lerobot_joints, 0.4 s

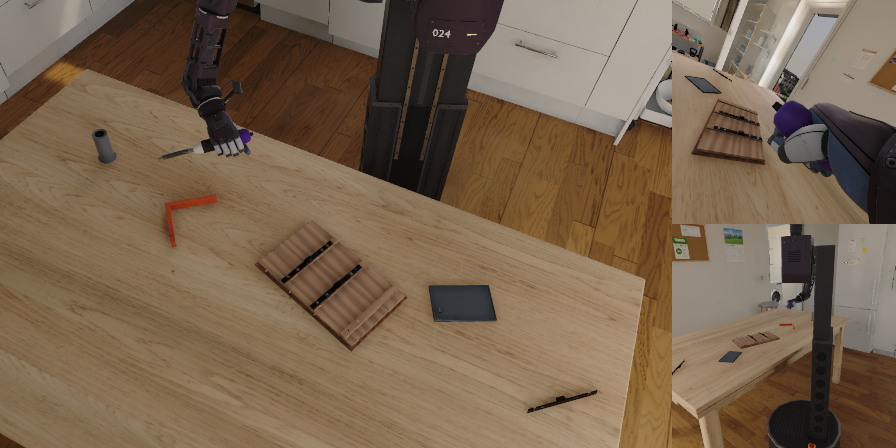R joints -66 74 -3 73 27 60 40, 191 -455 194, 30 36 -88, 86 30 41, 0, tips 31 52 87, 16 29 63, 5 27 62, -7 24 58, -18 24 54. Torso joints 858. Base. Camera 1176 -297 1208, -62 5 -79, 1 100 6
{"j1.pos": -66.0, "j2.pos": 73.5, "j3.pos": -2.8, "j4.pos": 72.8, "j5.pos": 26.8, "j6.pos": 59.9, "j7.pos": 39.6, "grip.pos": 0, "thumb_x.pos": 30.5, "thumb_y.pos": 51.5, "thumb_z.pos": 87.2, "index_x.pos": 16.4, "index_y.pos": 28.7, "index_z.pos": 63.4, "middle_x.pos": 5.0, "middle_y.pos": 26.6, "middle_z.pos": 61.9, "ring_x.pos": -7.4, "ring_y.pos": 23.6, "ring_z.pos": 58.3, "little_x.pos": -18.0, "little_y.pos": 24.4, "little_z.pos": 54.0, "t1.pos": 857.6, "forward.pos": 0.0, "left.pos": 0.0, "turn_left.pos": 0.0}

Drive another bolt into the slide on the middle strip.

{"j1.pos": -67.0, "j2.pos": 76.1, "j3.pos": -4.6, "j4.pos": 82.7, "j5.pos": 37.0, "j6.pos": 57.3, "j7.pos": 37.2, "grip.pos": 0, "thumb_x.pos": 28.3, "thumb_y.pos": 61.4, "thumb_z.pos": 81.2, "index_x.pos": 16.5, "index_y.pos": 38.0, "index_z.pos": 41.8, "middle_x.pos": 4.7, "middle_y.pos": 38.6, "middle_z.pos": 47.3, "ring_x.pos": -8.6, "ring_y.pos": 35.3, "ring_z.pos": 44.0, "little_x.pos": -16.4, "little_y.pos": 34.2, "little_z.pos": 39.3, "t1.pos": 852.8, "forward.pos": 0.0, "left.pos": 0.0, "turn_left.pos": 0.0}
